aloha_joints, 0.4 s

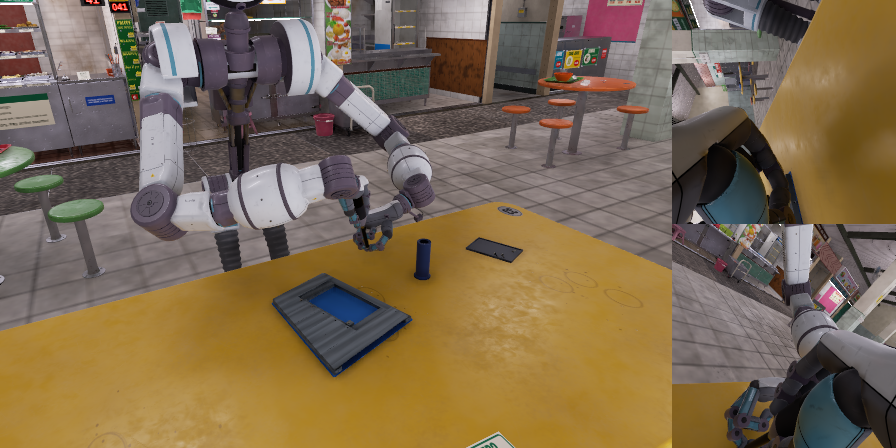R joints 65 16 -61 96 100 -80 -70, 481 188 941, -18 29 -94, -67 66 33, 23, tips 20 31 152, 33 71 153, 8 77 154. L joints 4 51 -10 111 110 -64 -153, 457 230 809, 59 -59 -55, 71 70 0, 0, tips 25 -50 133, 28 -66 135, 9 -55 81. Torso joints 518. Base. Camera 1529 -368 1458, -83 38 -42, 43 90 -3
[0.070, 0.893, -0.174, 1.943, 1.916, -1.117, -2.669, 0.00, 0.025, -0.050, 0.133, 0.028, -0.066, 0.135, 0.009, -0.055, 0.081, 1.127, 0.280, -1.068, 1.677, 1.753, -1.403, -1.221, 0.19, 0.020, 0.031, 0.152, 0.033, 0.071, 0.153, 0.008, 0.077, 0.154, 0.518, 0.000, 0.000, 0.000]

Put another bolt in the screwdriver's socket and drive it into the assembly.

[0.069, 0.894, -0.173, 1.944, 1.916, -1.117, -2.668, 0.00, 0.026, -0.053, 0.131, 0.028, -0.064, 0.134, 0.009, -0.055, 0.080, 1.119, 0.281, -1.071, 1.676, 1.746, -1.400, -1.228, 0.07, 0.022, 0.061, 0.143, 0.031, 0.058, 0.148, 0.008, 0.061, 0.147, 0.518, 0.000, 0.000, 0.000]
